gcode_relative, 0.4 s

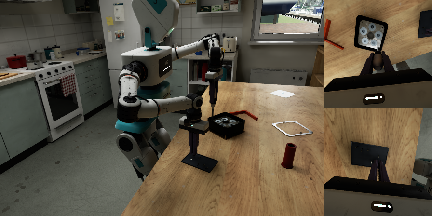R 377 -285 39, 0 0 -100, -97 24 0, 6. L 415 22 193, 0 -1 -100, -26 -97 1, 29. Base. Camera 588 -1168 650, -35 85 -39, 93 36 -5

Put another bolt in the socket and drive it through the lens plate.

T1 G91 G1 X0.0 Y0.0 Z0.0 A0.0 B0.0 C0.0 S8.0
T2 G91 G1 X0.0 Y0.0 Z0.0 A0.0 B0.0 C0.0 S0.3
